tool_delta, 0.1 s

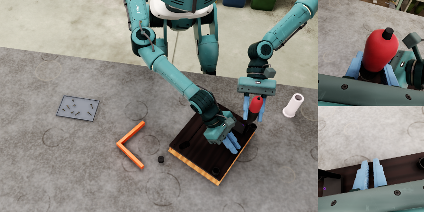R 261 993 470, 58 68 -45, -60 -1 -80, 11. L 298 871 519, -12 52 -84, -99 2 15, 34. Base. Camera 1830, 0 84 54, 100 0 0

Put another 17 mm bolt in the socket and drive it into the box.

R493501507499500500500 L500500501499500499476 B500500500
